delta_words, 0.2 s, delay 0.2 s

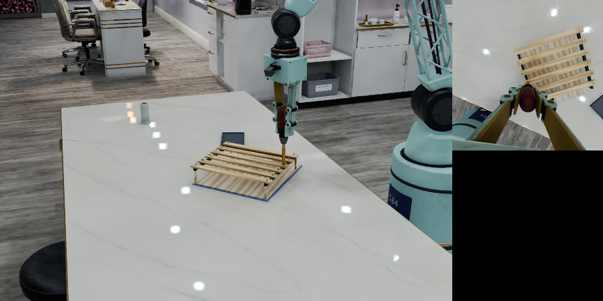R 185 585 1636, 2 100 1, -57 1 82, 32. Base. Camera 786, 0 38 93, 100 1 0

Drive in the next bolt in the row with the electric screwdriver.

R up 5 tipaway 0 close 17 B500500500
